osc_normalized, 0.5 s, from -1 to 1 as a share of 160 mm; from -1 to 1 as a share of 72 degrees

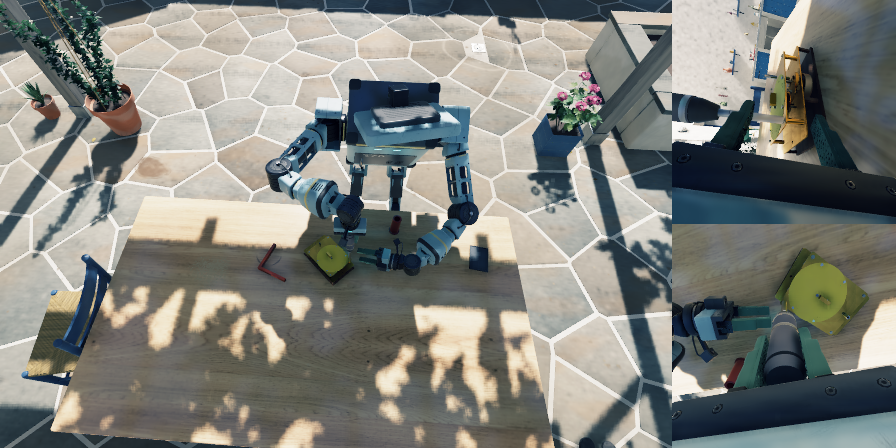R 534 -136 1005, 0 3 -100, 0 -100 -3, 34. L 516 -83 838, -22 -96 -17, 4 16 -99, 66. Base. Camera 1157 -151 2187, -50 -3 -86, -6 100 0

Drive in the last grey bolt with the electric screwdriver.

[0.000, 0.000, 0.000, 0.000, 0.000, 0.000, 0.56, 0.000, 0.000, 0.000, 0.000, 0.000, 0.000, -0.20, 0.000, 0.000, 0.000]
